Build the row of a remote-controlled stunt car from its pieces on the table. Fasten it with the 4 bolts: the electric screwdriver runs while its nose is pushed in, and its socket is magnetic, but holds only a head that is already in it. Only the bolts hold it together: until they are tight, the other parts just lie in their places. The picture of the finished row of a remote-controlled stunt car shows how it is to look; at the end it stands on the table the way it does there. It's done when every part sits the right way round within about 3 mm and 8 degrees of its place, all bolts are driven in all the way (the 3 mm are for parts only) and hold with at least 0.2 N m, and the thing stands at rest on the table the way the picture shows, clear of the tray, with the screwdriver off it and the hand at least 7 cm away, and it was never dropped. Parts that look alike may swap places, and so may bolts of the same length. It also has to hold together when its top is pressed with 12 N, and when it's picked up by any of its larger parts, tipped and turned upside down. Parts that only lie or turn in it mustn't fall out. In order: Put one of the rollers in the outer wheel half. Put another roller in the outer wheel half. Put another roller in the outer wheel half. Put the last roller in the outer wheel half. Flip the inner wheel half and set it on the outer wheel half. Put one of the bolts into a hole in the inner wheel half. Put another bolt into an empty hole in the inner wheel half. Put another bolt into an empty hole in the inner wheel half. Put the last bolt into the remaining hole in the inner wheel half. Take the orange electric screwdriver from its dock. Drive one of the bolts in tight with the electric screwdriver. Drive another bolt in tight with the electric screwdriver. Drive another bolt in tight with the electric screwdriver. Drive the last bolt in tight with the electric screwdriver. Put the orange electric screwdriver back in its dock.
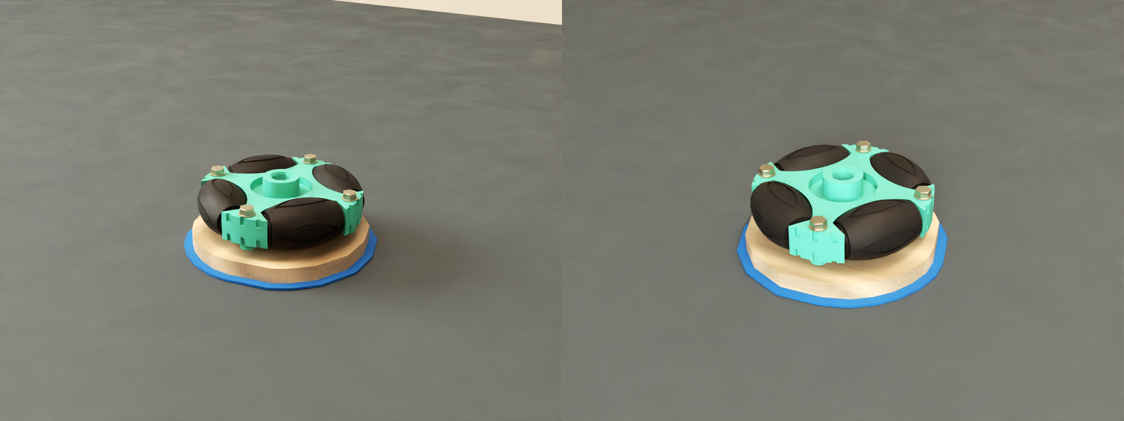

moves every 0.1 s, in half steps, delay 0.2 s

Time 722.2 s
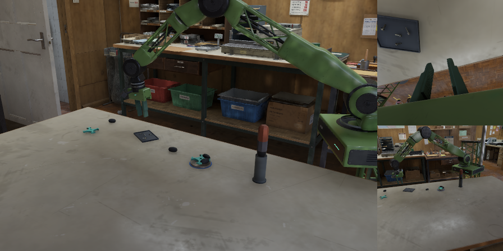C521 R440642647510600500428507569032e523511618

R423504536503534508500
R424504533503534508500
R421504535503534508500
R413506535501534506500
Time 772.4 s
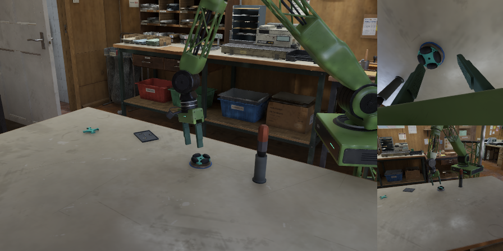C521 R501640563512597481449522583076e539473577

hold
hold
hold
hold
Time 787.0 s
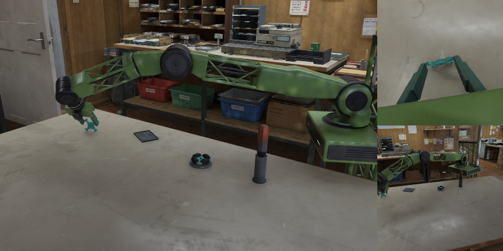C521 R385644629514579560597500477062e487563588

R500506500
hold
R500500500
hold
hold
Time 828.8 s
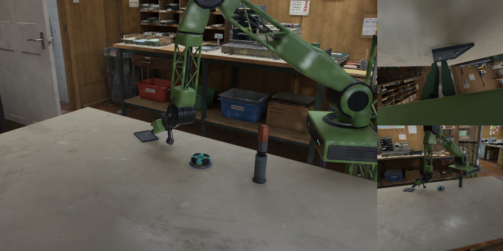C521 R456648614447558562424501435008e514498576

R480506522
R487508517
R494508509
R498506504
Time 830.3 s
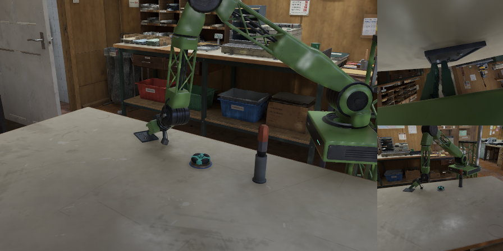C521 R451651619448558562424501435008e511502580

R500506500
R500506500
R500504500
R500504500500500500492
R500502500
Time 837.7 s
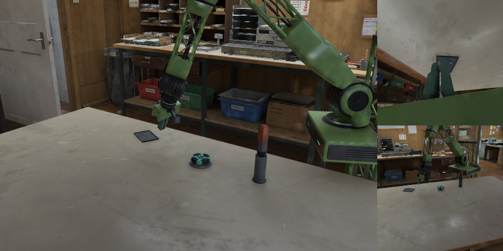C521 R470638594479592534432511428006e533475575

R531500462484496482500
R532500461484496482500
R532500461484496482500
R536498459483496480500
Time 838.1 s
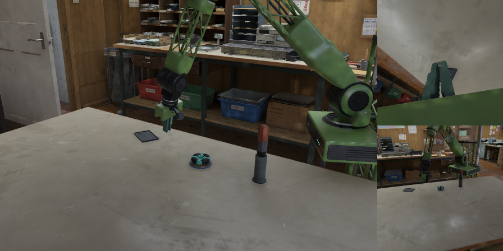C521 R476638585491597523436512424006e535473574

R535498455482496478500
R538498451479496478500
R543498445477494474500
R547498440474494474500
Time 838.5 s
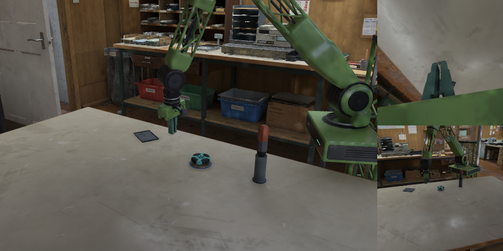C521 R484637575505599509440511421006e536472573

R548500437474494474500
R550500436474494474500
R550502433473494475500
R546504438475496478500
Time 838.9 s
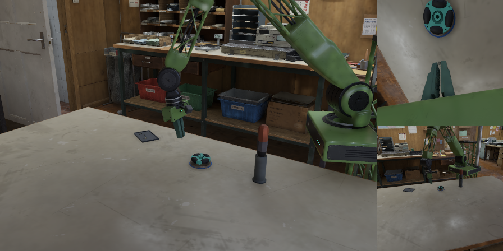C521 R494637561523597492446506416006e535473572

R537508449481498481500
R526514465487498487500
R514516482493498493500
R506514491495500496500
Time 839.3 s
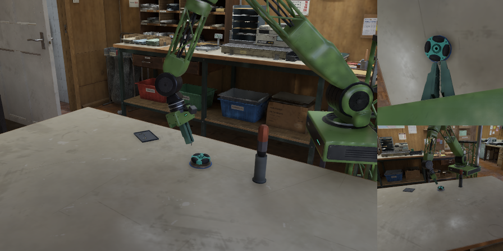C521 R502638550536591479448501414006e532477569

R502510496
R500508500
hold
hold
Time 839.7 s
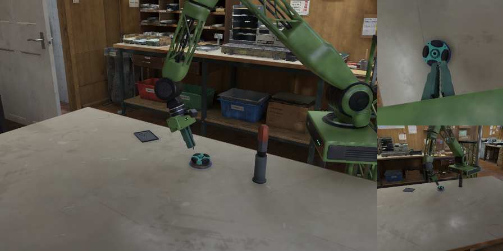C521 R503641549538590477448500414006e530479569

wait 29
R498504501
R497510502
R497518502
R499524503
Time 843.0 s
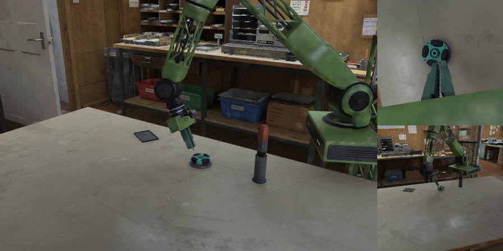C521 R503642549538590478448500414006e529480569

R498522501
R498516501
R498510501
R498508501
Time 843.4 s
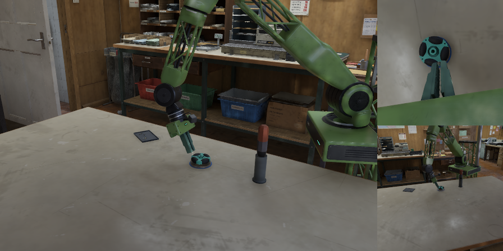C521 R502646550538590478448500414006e526483569

hold
hold
hold
hold
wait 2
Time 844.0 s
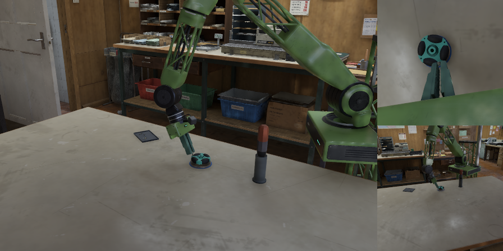C521 R502647550538590478448500414006e525484569

R499502498
R499504498
R500504500
R500504500
hold
R500504500
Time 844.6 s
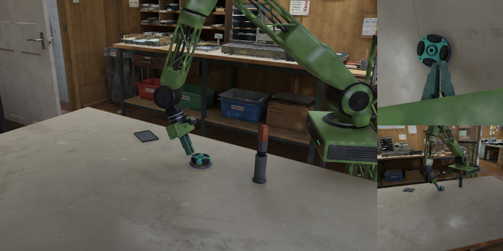C521 R502648550538590478448500414006e525485569

hold
hold
R500506500
hold
R500504500
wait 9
R502504499
hold
R497504499
hold
R501504502
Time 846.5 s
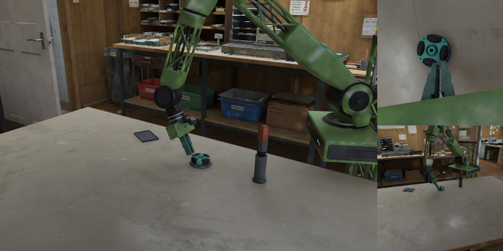C521 R502648550538590478448500414006e525485569

R502504503501500502500
hold
R500502500
R499502498
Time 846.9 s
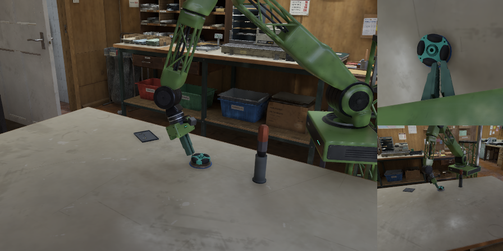C521 R502649550538590478448500414006e525485569

hold
R500502500
R498504501
R498506501501500502500
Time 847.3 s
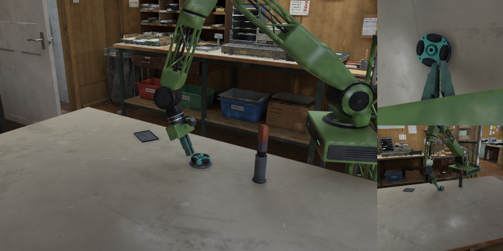C521 R502649550538590478449500414006e525485569

hold
R500502500
R500504500
R500504500
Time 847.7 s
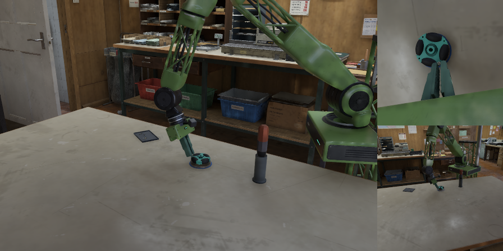C521 R502650550537590478448500414006e524486569

R500506500501500502500
hold
hold
hold
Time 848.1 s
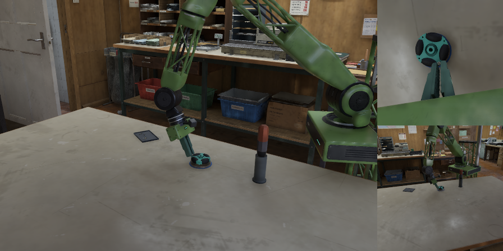C521 R502650550537591478449500414006e524485568

R500504500
hold
R500500500500500500500
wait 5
R500500500500500500514
R500498500500500500506
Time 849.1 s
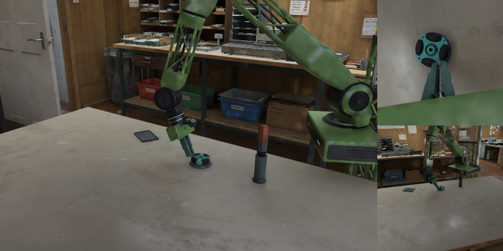C521 R502650550537591478448500414006e524485569

hold
hold
hold
hold
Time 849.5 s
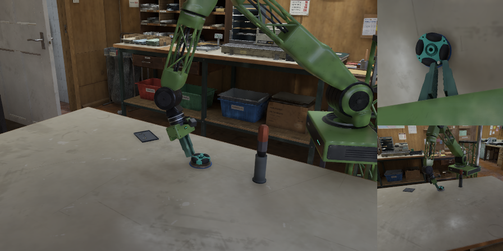C521 R502650550537591478448500414012e525485569

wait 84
R500496500
R500488500
R500480500501502497500
R499474503501508494500
R495472510505518490500
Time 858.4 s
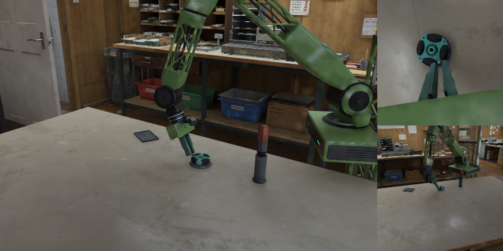C521 R502647550537590478448501415012e526484569

R488470522507530481500
R481474533510540475500
R476482545514546470500
R474488549517550466500
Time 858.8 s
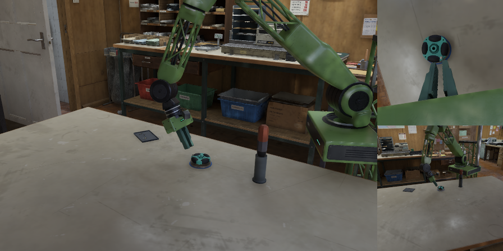C521 R499641555543586475432513428012e526483574

R470494550518550465500
R468498548520548464500
R471500544522546463500
R471500544524546464500
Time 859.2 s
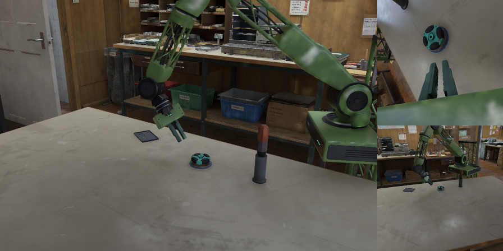C521 R493639565554578467418541461012e519490585

R473498543526546465500
R473500543526544465500
R473500543527544464500
R473500543530544465500
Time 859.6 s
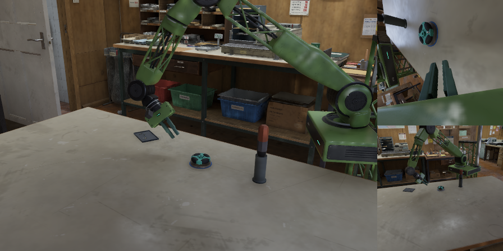C521 R487639575562568461426567500012e513499594

R473500540530542465500
R470500540531542467500
R469500541531542467500
R470498542531544467500
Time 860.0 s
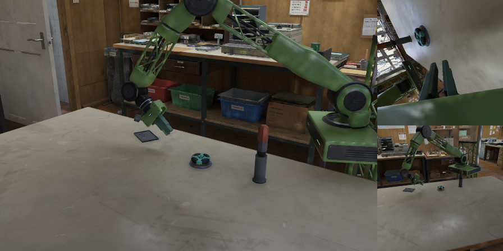C521 R480638584565561455452579538012e509507603

R469500541534544467500
R468500539534542467500
R465500538533542470500
R463502542531544471500
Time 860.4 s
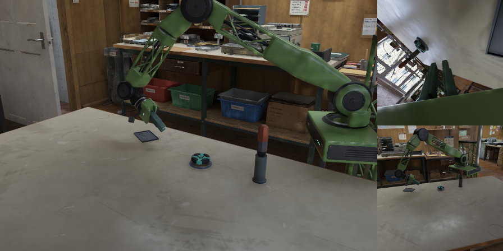C521 R473638594564557448490573568012e506514611

R462500545531546471500
R459504544530546469500
R458500542530546469500
R455504545529548470500
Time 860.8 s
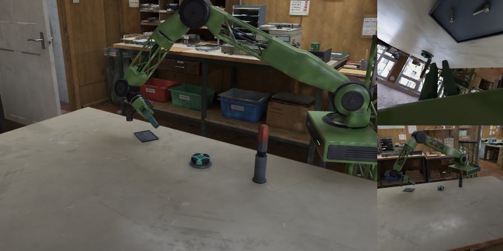C521 R465638603558556441531552580012e506520620

R452506548529548470500
R451512549526550470500
R450520548524550471500
R456528544521544473500
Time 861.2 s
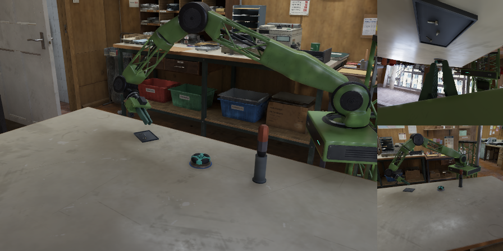C521 R454639613548557434568523569012e505526630

R469528529514536477500
R482526513508524486500
R493524504505514492500
R497516499502508496500
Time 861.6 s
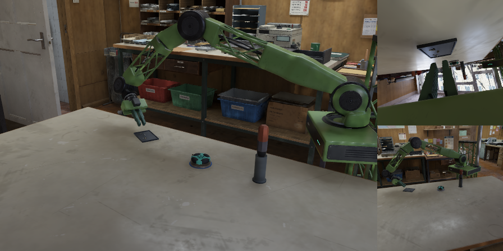C521 R447645620540558428587503550012e504534636

R500512500
hold
hold
hold
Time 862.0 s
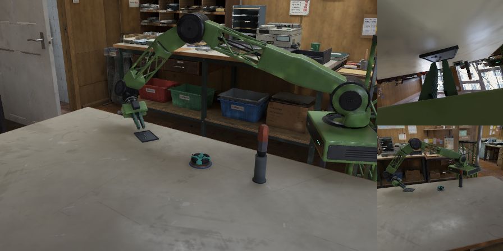C521 R446647620538558428588500547012e503535637

R500502500
hold
hold
hold
hold
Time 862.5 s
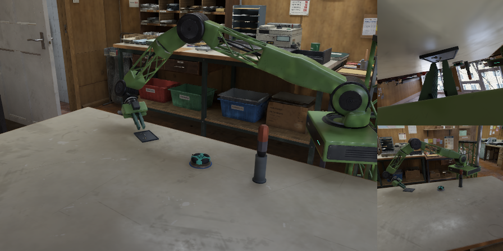C521 R446648620538558428588501547012e503535637

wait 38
R502500496
R506502491
R508504483
R511506477500502500500
R514506473500504500500
R514506473
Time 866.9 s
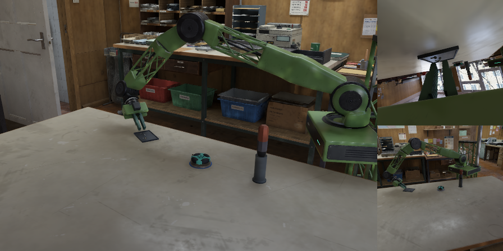C521 R448648617538558428588500547012e504533635

R511508479
R508510486
R503508493
R501506497
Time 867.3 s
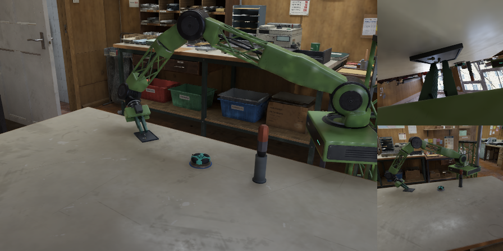C521 R451650612537558427589500545012e504532633

R500504500
hold
hold
hold
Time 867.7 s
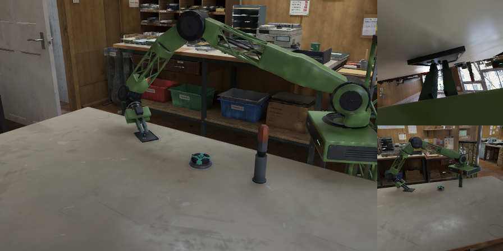C521 R451651611537558427589500545012e503532633

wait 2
R503502501
R503504501
R501504502
R500506500
R500504500
R500504500502502499494
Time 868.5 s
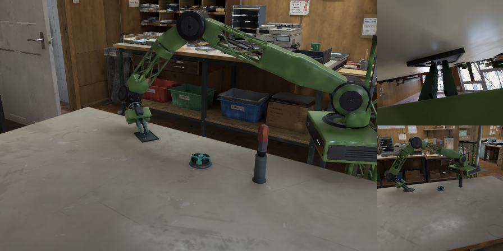C521 R451651611537557427589501545012e503532633

R500502500503502501494
R500502500501500502493
hold
R500500500
hold
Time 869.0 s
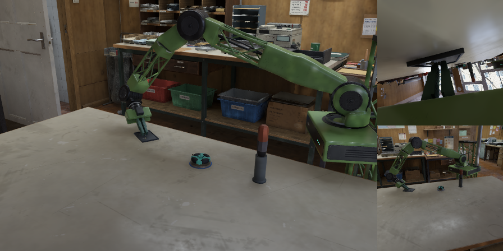C521 R451652612536558427589501545006e503532633

hold
hold
hold
hold
hold
hold
hold
hold
R500502500
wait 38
R500500500
R502496499
R502488499
R500478500
R500470500
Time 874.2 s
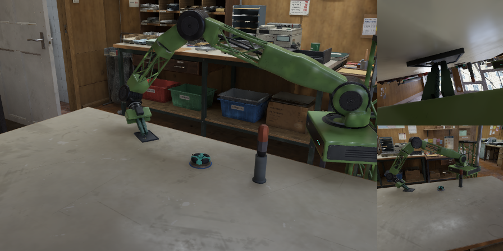C521 R451651611536558427589501545006e504531633

R499458498
R497448499
R498454501
R500470500
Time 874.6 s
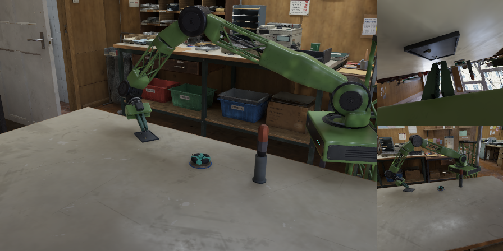C521 R451643611536558427589501545006e506524632

R500486500499500498500
hold
hold
R500500500
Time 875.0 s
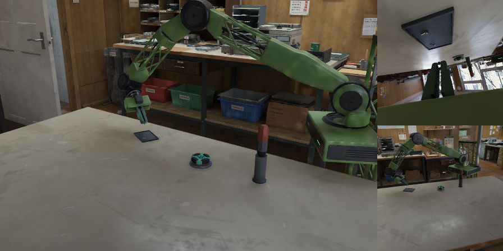C521 R451637611536558427589500545006e507522632

hold
hold
B503499503
B507497509
B512493514
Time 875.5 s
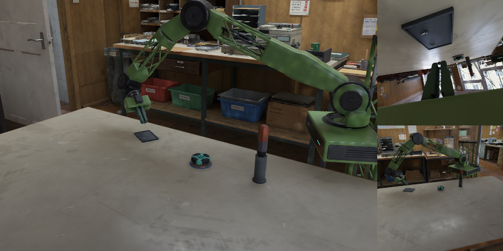C521 R451637611536558427589500545006e507522631

B517491519
B522489524
B525486529
B529483533
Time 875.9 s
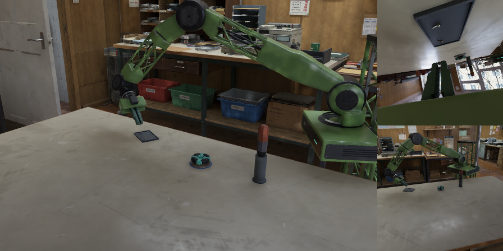C521 R444637604540558429587500549006e498522626

B533480537
B536476541
B539472545
B542469549
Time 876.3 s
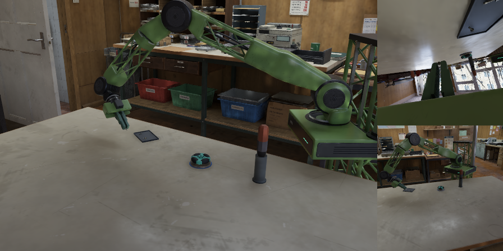C521 R430637589547558434581500558006e481522617

B544464552
B545460555
B547456557
B547452559
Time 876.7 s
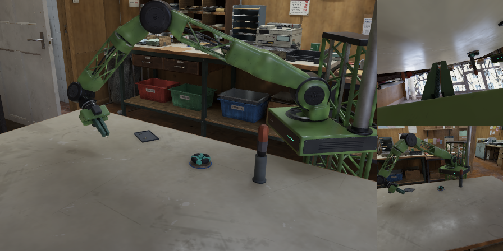C521 R414637569557558442571500570006e459522604

B546448561
B544445562
B542442562
B539440562
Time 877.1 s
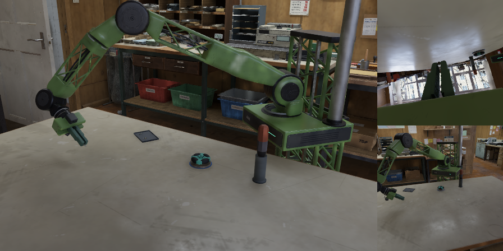C521 R400637546567558453557500582006e438522589

B536438562
B533437562
B530437561
B525438559
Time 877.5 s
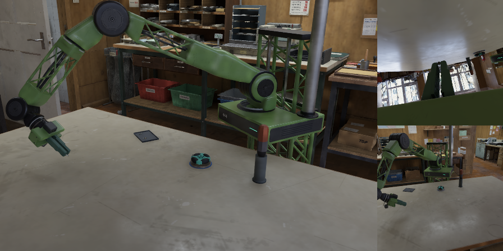C521 R393637526575558467540500591006e422522576

B521439557
B518442555
B514445553
B511448550
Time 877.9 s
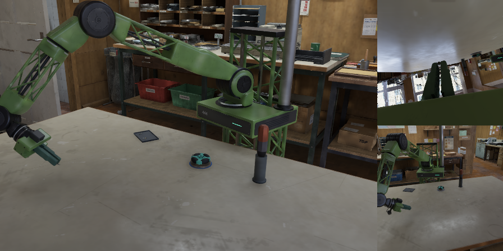C521 R393637510579558481523500597006e413522565

B508451546
B506456542
B504461538
B502466534
